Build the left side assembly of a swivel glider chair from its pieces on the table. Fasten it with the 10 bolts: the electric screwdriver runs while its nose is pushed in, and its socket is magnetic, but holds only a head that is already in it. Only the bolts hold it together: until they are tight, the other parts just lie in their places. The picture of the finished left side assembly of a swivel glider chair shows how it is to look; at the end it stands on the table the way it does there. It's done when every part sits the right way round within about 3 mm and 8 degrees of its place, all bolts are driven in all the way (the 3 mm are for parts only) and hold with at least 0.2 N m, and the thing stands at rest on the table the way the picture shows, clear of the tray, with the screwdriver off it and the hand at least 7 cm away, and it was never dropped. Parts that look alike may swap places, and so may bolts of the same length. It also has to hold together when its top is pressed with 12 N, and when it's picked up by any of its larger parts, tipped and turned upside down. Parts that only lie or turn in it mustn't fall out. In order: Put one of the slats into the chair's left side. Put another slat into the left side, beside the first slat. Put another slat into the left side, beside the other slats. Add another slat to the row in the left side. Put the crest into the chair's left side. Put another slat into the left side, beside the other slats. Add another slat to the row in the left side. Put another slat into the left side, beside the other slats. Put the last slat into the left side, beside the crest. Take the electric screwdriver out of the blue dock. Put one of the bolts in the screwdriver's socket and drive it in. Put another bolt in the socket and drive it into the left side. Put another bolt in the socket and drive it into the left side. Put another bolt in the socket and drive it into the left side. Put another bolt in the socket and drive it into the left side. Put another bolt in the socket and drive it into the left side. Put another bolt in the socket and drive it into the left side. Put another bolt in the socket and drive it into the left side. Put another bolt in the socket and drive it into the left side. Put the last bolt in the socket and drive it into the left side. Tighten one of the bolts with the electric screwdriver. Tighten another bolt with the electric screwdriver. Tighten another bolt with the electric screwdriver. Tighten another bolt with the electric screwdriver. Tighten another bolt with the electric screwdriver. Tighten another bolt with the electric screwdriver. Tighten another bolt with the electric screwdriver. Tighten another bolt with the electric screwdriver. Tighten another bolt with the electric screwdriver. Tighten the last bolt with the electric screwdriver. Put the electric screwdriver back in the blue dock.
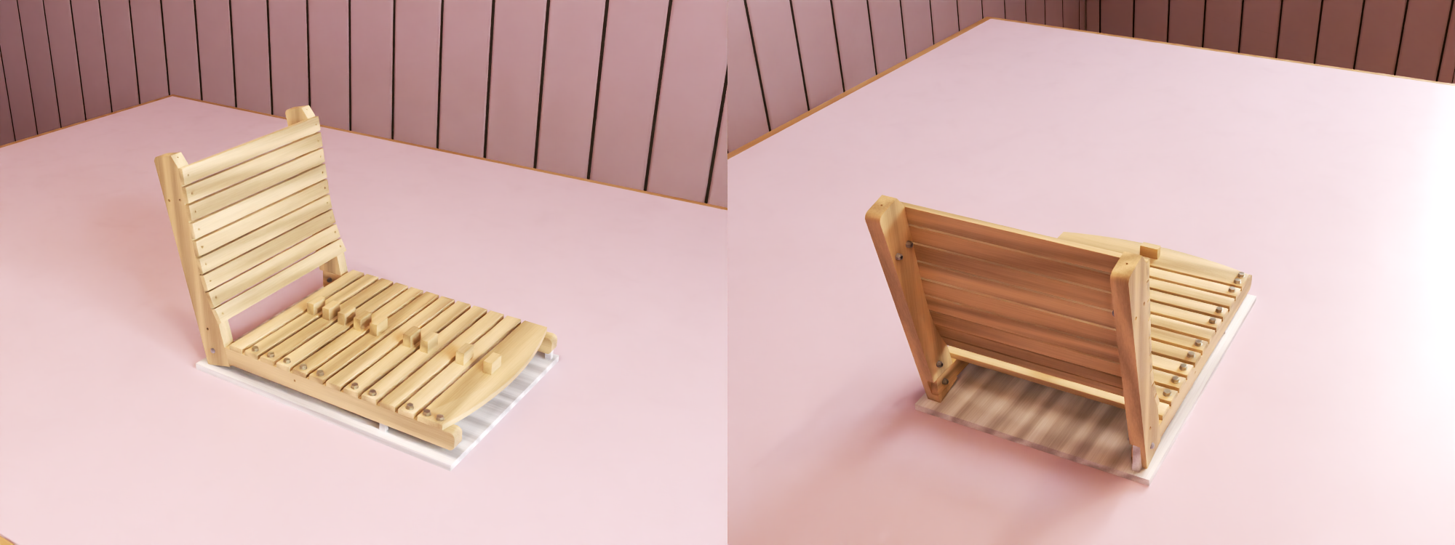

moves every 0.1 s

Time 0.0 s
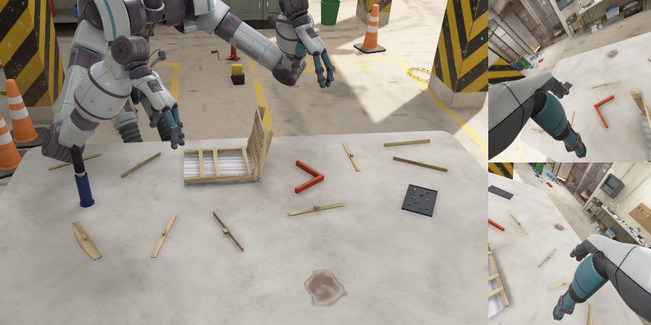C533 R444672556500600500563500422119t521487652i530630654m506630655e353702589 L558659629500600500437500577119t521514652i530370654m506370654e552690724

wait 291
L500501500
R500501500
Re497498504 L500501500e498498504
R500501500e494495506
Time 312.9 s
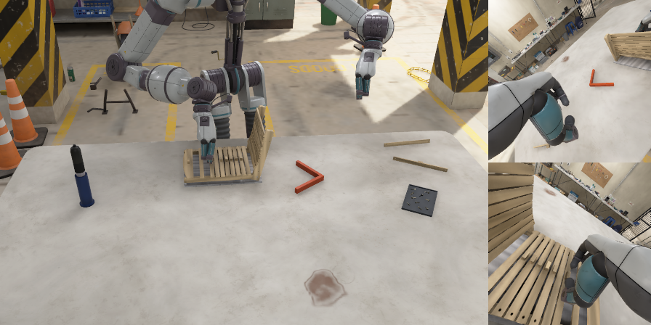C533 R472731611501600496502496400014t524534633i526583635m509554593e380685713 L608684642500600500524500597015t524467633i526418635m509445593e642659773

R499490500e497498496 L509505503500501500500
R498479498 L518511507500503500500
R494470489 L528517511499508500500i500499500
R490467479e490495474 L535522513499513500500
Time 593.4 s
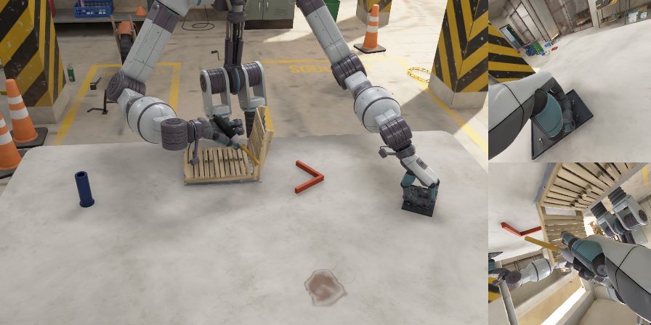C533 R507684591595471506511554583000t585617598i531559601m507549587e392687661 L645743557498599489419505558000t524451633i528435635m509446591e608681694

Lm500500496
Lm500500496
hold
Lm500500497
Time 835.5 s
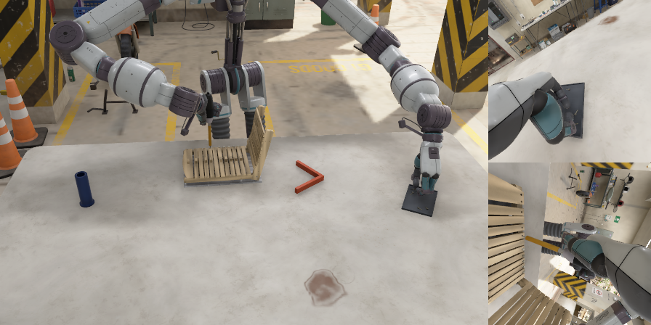C533 R487701640584543532459514590000t586617598i531558600m507549587e358634640 L649737571489599507498493600002t524458633i527426635m509445593e639657703

hold
R501500500
R501500501
R500500501
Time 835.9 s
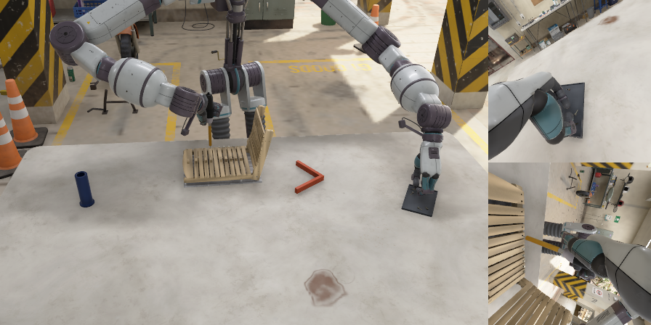C533 R487701640584543532459514590000t586617598i531558600m507549587e358634640 L649737571489599507498493600002t524458633i527426635m509445593e639657703

R499500501
hold
R500501500
hold
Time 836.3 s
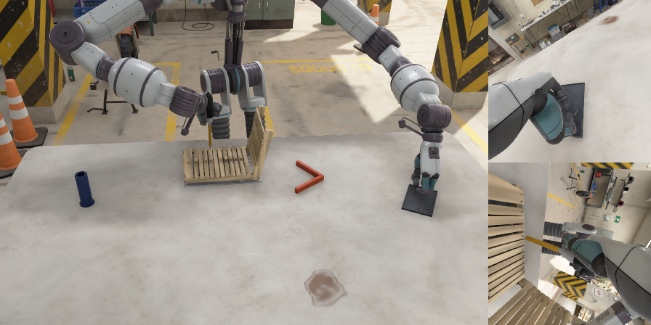C533 R487701640584544532459514590000t586617598i531558600m507549587e358634640 L649737571489599507498493600002t524458633i527426635m509445593e639657703

hold
hold
hold
hold
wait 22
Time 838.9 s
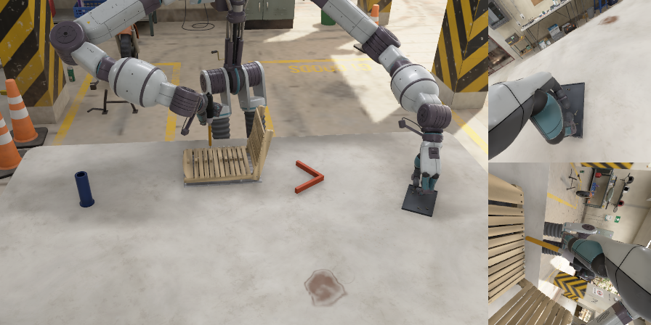C533 R487701640584544532458514590000t586617598i531558600m507549587e358634640 L649737571489599507498493600002t524458633i527426635m509445593e639657703

R499499500
R499497499
R499497499
R499497500
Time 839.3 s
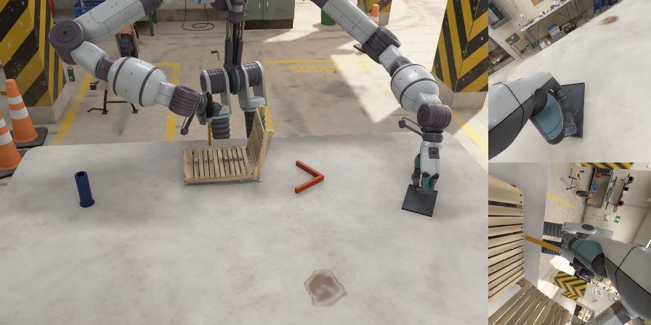C533 R487700640584543532459514590000t586617598i531558600m507549587e357633640 L649737571490599507498493600002t524458633i527426635m509445593e639657703

hold
hold
hold
hold
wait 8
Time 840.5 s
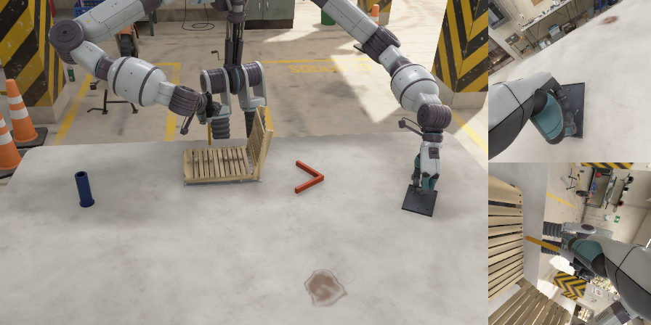C533 R487700640584543532459514590000t586617598i531558600m507549587e357633640 L649737571489599507498493600002t524458633i527426635m509445593e639657703

hold
hold
hold
hold
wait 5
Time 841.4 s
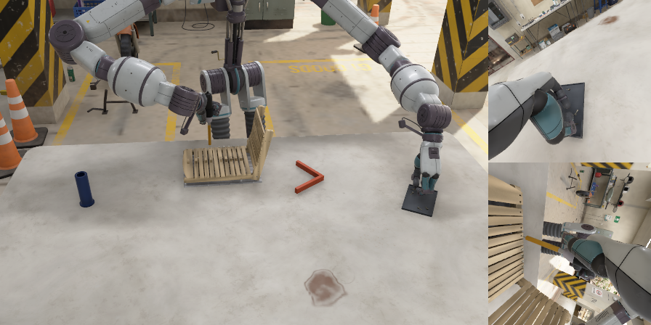C533 R487700640584543532459514590000t586617598i531558600m507549587e357633640 L649737571489599507498493600002t524458633i527426635m509445593e639657703

hold
hold
hold
hold
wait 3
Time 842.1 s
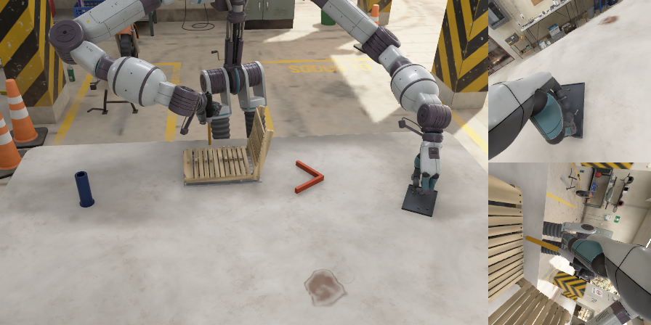C533 R487700640584543532459514590000t586617598i531558600m507549587e357633640 L649737571489599507498493600002t524458633i527426635m509445593e639657703

hold
hold
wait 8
R501500501
R501501501
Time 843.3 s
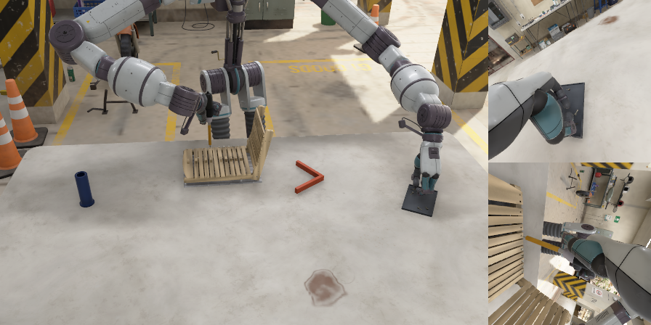C533 R487700640584543532459514590000t586617598i531558600m507549587e357633640 L649737571489599507498493600002t524458633i527426635m509445593e639657703

R501501502
hold
R500501501
hold
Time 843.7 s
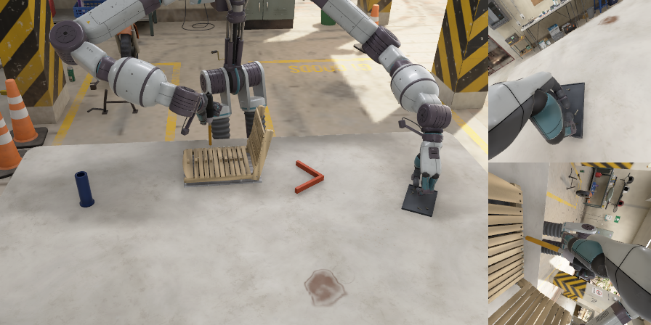C533 R487701641584543532459514590000t586617598i531558600m507549587e357634640 L649737571489599507498493600002t524458633i527426635m509445593e639657703

hold
hold
R499500500
hold
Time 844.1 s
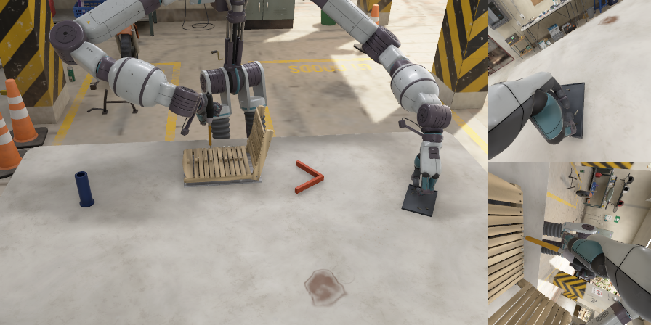C533 R487701641584543532459514590000t586617598i531558600m507549587e357634640 L649737571489599507498493600002t524458633i527426635m509445593e639657703

hold
hold
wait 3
R500500499
hold
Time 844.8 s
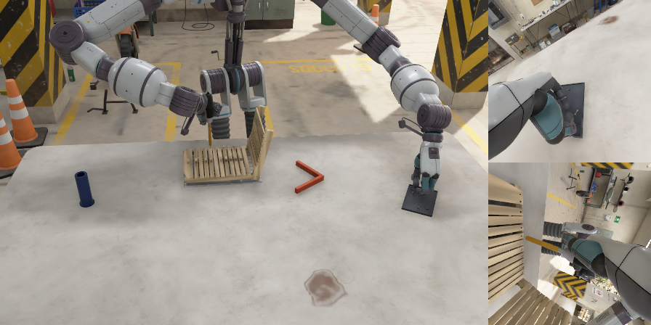C533 R487701641584543532459514590000t586617598i531558600m507549587e357634640 L649737571489599507498493600002t524458633i527426635m509445593e639657703

R501500500
hold
hold
hold
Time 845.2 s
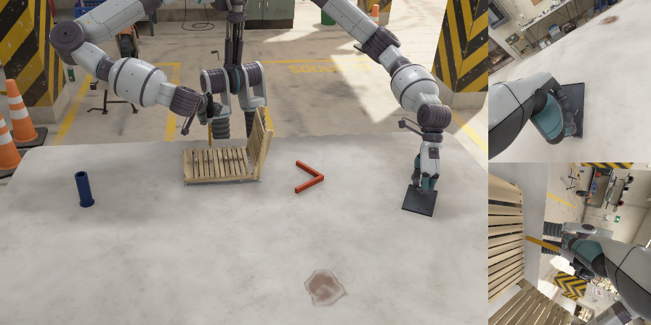C533 R487701641584544532459513590000t586617598i531558600m507549587e358634640 L649737571489599507498493600002t524458633i527426635m509445593e639657703

R499500500
R500501500
hold
hold
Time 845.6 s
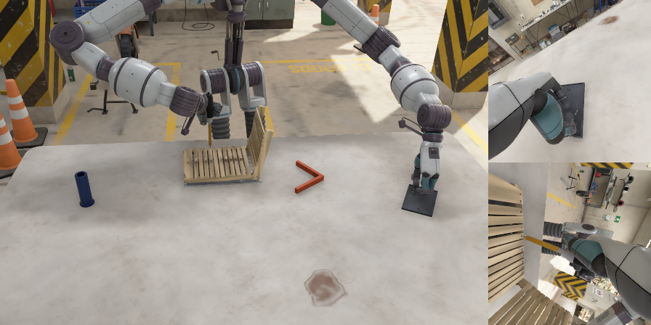C533 R487701641584544532459513590000t586617598i531558600m507549587e358634640 L649737571489599507498493600002t524458633i527426635m509445593e639657703

R500501500
hold
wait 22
R500500500
R499499500
